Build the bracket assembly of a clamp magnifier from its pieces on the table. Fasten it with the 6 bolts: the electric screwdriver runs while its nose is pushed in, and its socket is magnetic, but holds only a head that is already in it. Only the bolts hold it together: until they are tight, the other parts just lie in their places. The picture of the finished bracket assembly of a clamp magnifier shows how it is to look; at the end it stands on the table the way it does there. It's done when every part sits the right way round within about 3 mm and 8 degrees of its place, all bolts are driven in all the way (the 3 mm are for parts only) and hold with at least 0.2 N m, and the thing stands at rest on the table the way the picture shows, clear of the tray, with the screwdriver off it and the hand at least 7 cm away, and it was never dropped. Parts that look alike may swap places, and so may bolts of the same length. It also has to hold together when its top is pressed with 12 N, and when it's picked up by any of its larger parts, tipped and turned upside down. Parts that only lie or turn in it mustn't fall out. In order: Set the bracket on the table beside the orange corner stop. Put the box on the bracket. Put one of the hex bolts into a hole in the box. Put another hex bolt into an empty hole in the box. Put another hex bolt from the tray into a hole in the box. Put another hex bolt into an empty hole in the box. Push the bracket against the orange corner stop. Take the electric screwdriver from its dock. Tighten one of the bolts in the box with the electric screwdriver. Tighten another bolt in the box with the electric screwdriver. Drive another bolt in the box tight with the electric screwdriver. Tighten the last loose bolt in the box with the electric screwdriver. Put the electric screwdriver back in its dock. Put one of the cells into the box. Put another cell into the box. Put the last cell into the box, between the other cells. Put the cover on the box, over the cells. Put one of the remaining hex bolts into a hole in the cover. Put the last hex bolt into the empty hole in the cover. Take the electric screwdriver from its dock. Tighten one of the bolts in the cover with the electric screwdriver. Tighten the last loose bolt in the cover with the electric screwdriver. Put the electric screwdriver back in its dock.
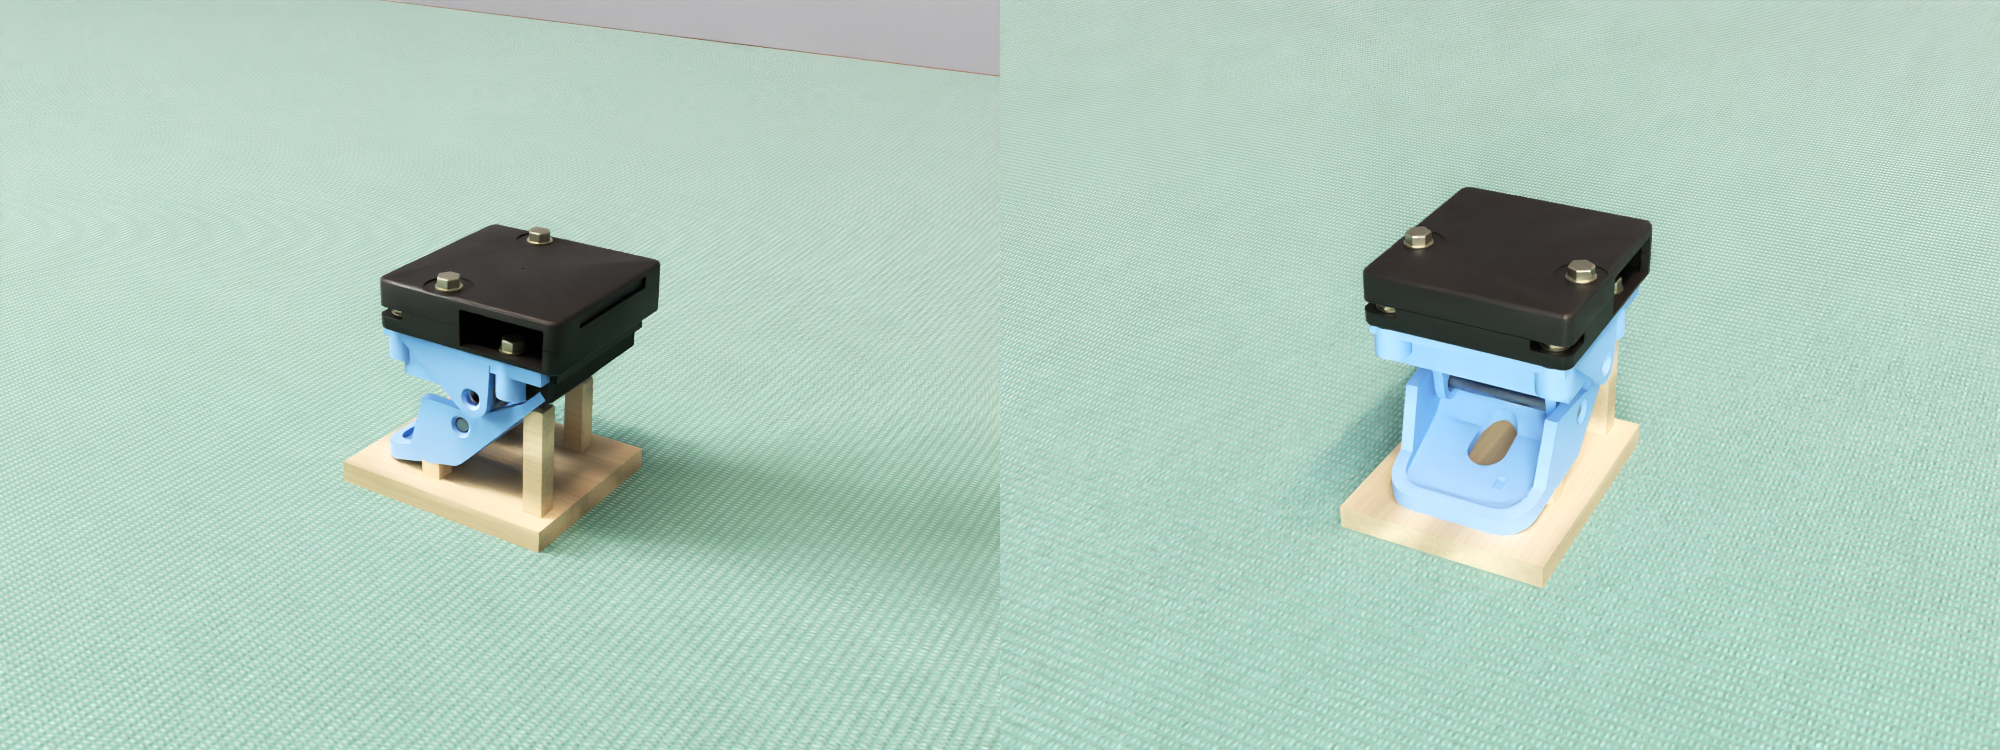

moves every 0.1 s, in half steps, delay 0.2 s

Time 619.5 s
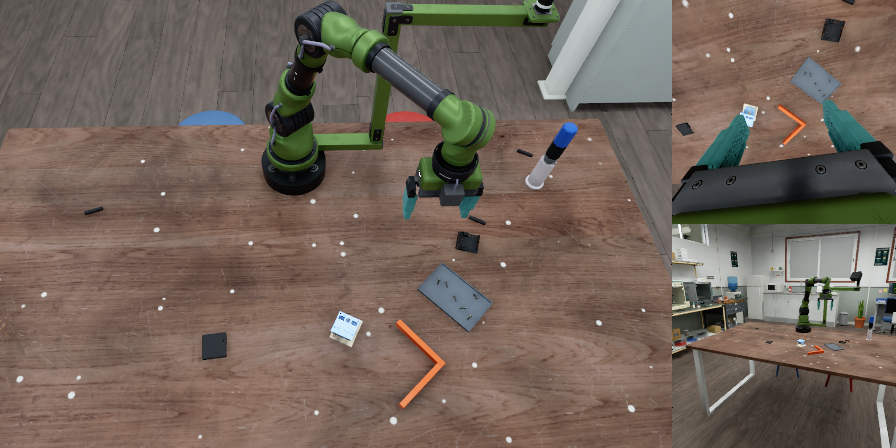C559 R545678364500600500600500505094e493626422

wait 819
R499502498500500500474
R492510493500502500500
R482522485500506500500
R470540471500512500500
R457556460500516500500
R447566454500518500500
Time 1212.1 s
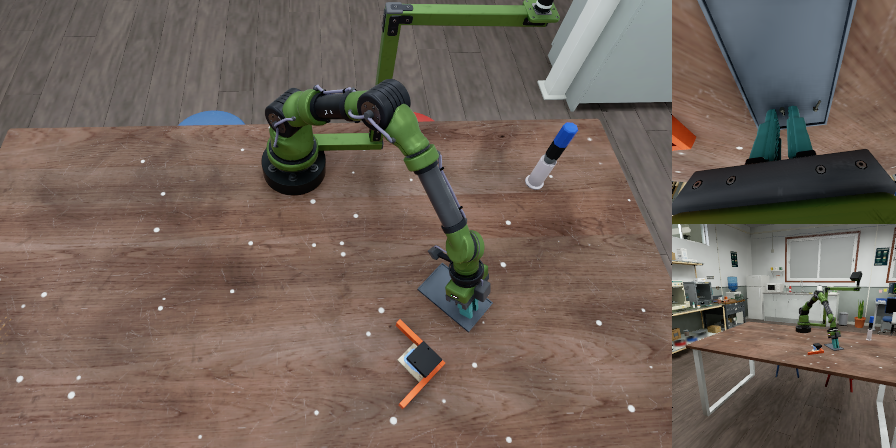C559 R578750343526594478564500577014e521651404

R500468500493500492500
R500458500490500490500
R500462500491500489500
R498474501492500490500
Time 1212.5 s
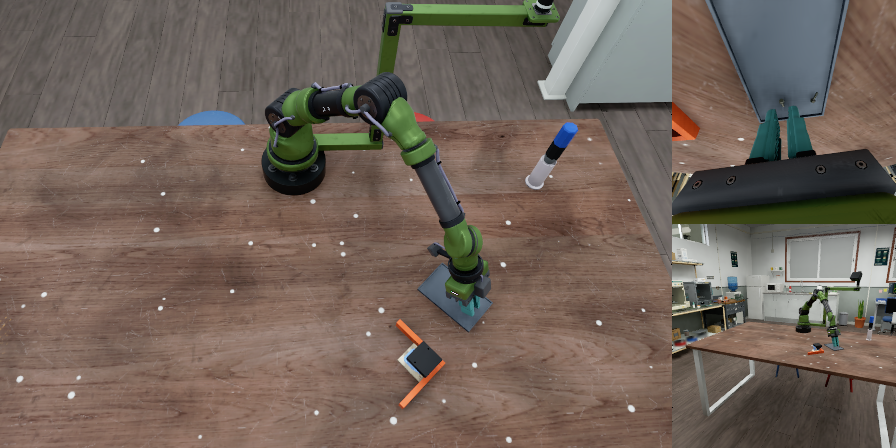C559 R578745343530592475564501577014e519648405

R498488501
R500496500
hold
hold
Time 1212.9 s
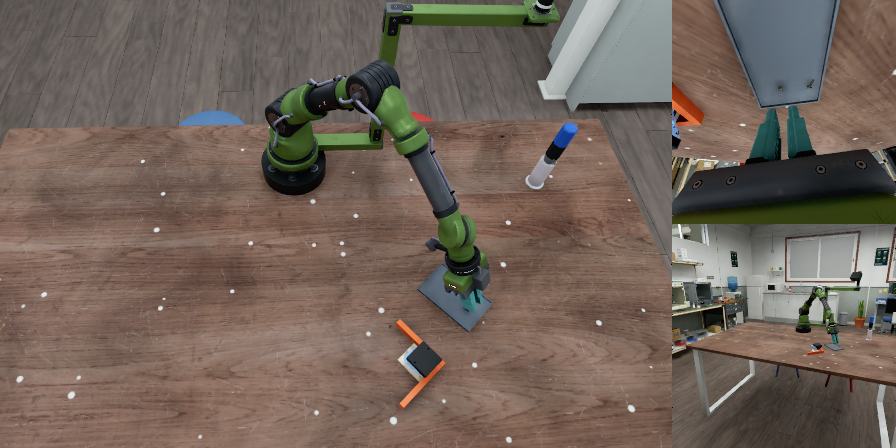C559 R578740343534589471564501577014e515644407

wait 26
R500502500497500495500
R500506500492498490500
R500514500485498481500
R498522501476498470500
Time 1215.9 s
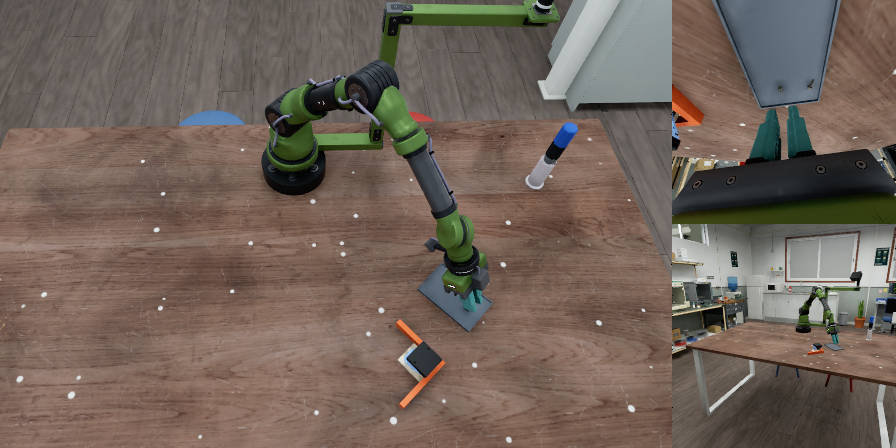C559 R577741343536588469564500577014e515643407

R497524502473498467500
R498522501475498471500
R501518502481498478500
R501514502490498487500
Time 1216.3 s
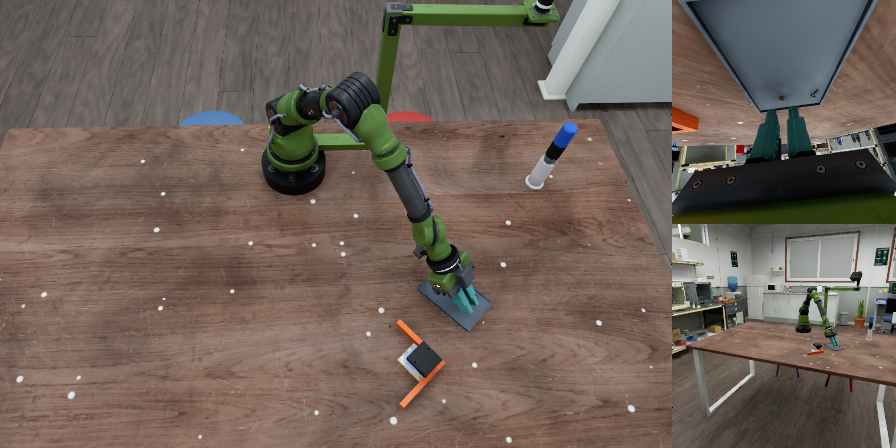C559 R577746344553572456563500578014e506644399

R500510500496500493500
R499508498
hold
hold
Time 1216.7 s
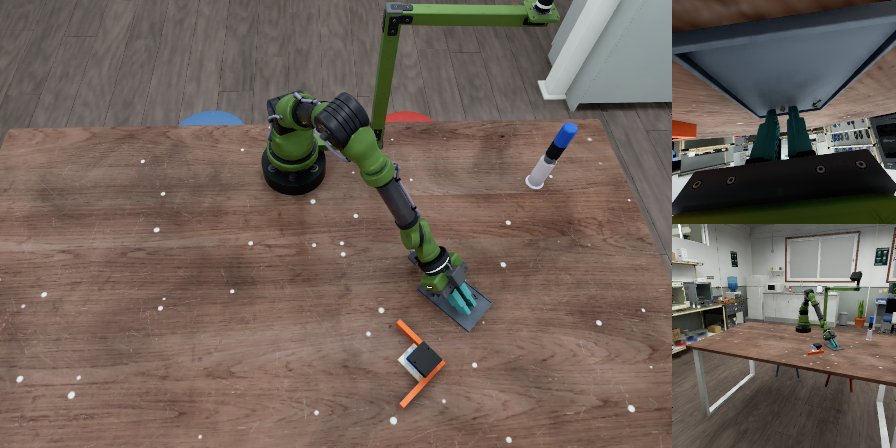C559 R577748344560564452563500578014e502648391

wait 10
R500500500500500500496
hold
R500500500500500500496
R500500500500500500497
hold
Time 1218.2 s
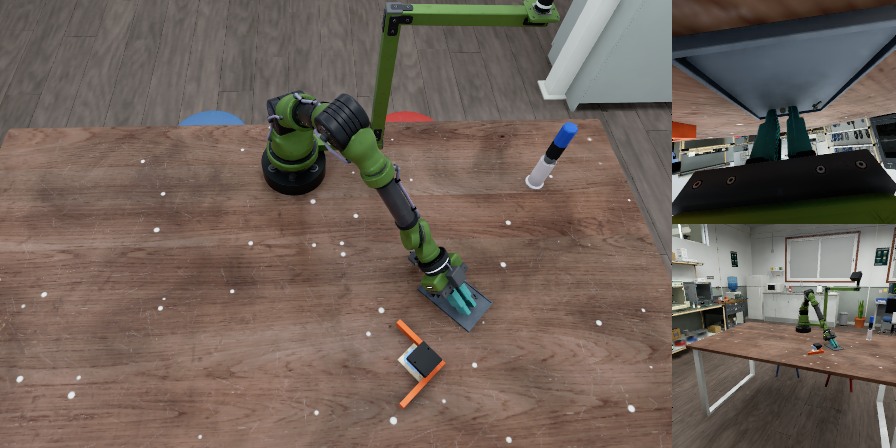C559 R577749344560564452563500578010e502649391

hold
R500500500500500500505
R500500500500500500505
hold
hold
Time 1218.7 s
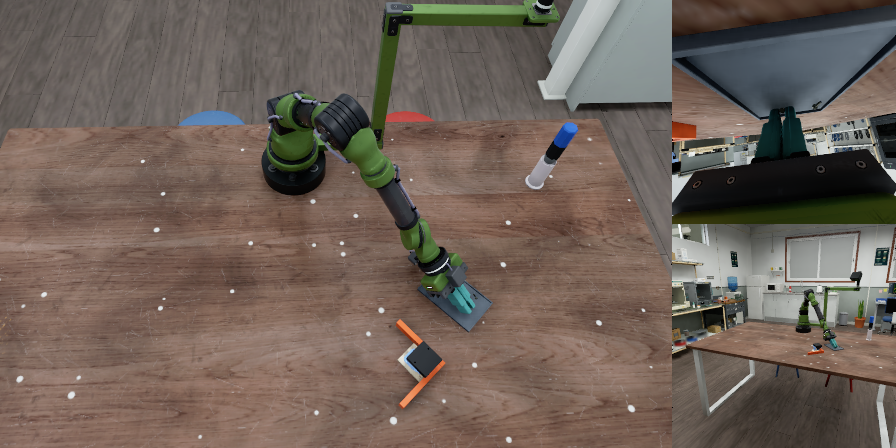C559 R577749344560564452563500578006e502649391

hold
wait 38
R500498500
R500496500
R500488500499498503500
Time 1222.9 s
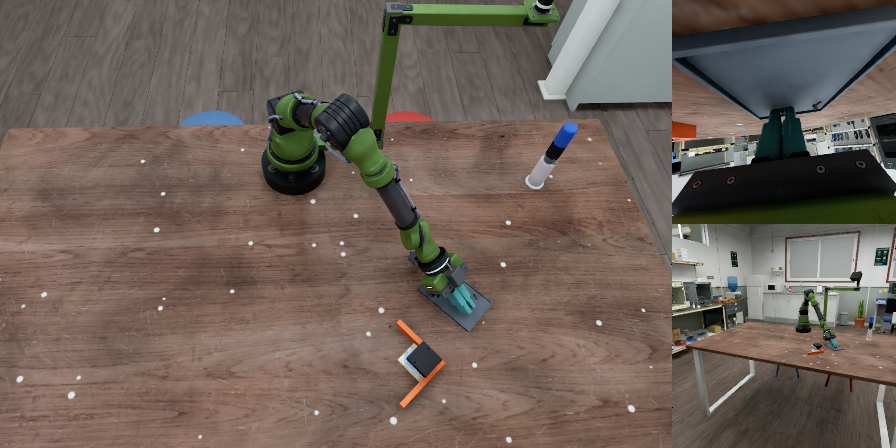C559 R577749344560564452563500578006e502649391

R496478497498496505500
R493470492499490514500
R484472484496482530500
R477474476494472542500
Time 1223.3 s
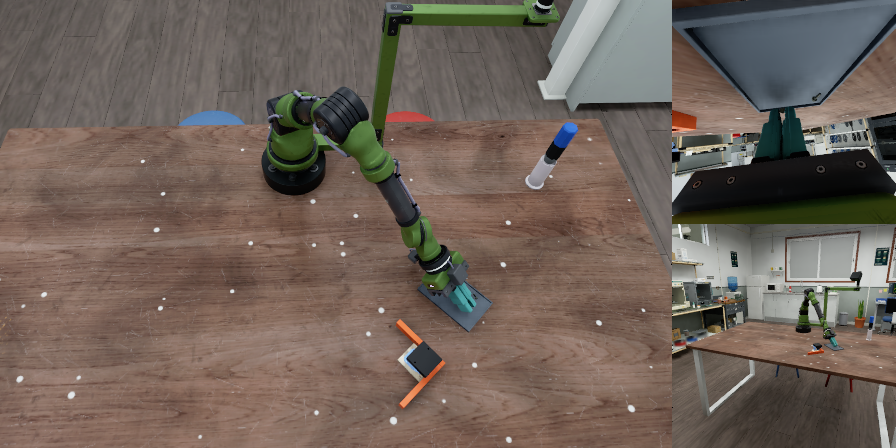C559 R576745343558567454559504580006e501645394

R474478473493464550500
R471480468492462555500
R468482467493460557500
R467482470494458556500
